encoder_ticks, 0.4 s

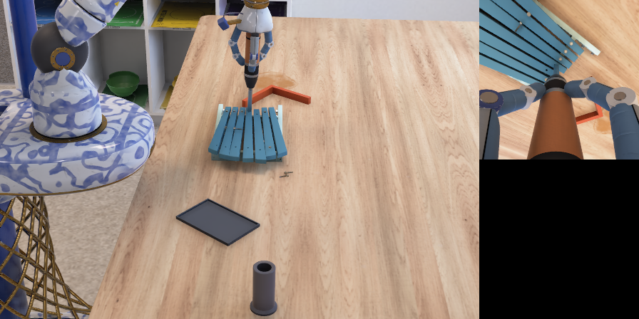R joints -22 41 31 88 -18 58 -40, 418 359 169, -7 4 -100, -12 99 5, 29, tips 0 -26 145, 20 4 142, -11 17 142. Torso joints 530. Base. Camera 531 -1468 903, -7 87 -48, 100 8 0
1798,2511,2398,3055,1847,2706,1588,29,0,-26,145,20,4,142,-11,17,142,530,0,0,2048

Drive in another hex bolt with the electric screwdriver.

1789,2524,2390,3059,1836,2687,1597,14,1,-9,137,1,0,133,0,0,133,529,0,0,2048
